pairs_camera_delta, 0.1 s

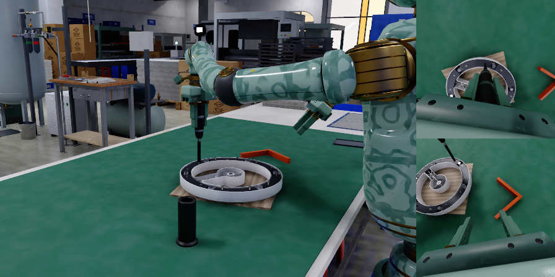R 317 -34 1273, -65 73 22, 5 -25 97, 60. L -29 -50 1170, -1 97 25, 74 -16 65, 29. Base. Camera 417, 1 -97 -25

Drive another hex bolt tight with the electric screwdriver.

R: position x=+0 y=+0 z=+0 | L: position x=+0 y=+5 z=+1 rotation rx=-0.1 ry=+0.0 rz=-0.1 grip=-10
